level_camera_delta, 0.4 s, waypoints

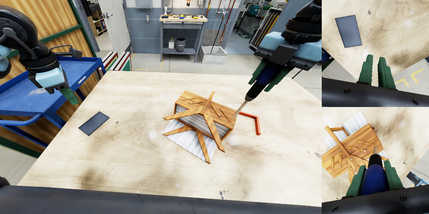R 304 193 271, 1 100 0, 60 -1 -80, 34. L -310 264 276, 1 100 0, 60 -1 -80, 12. Base. Head 3 48. Camera 547, 0 74 67, 100 0 0

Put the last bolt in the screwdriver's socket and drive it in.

R500509500500500500490 L492500500500500501500 B500500500
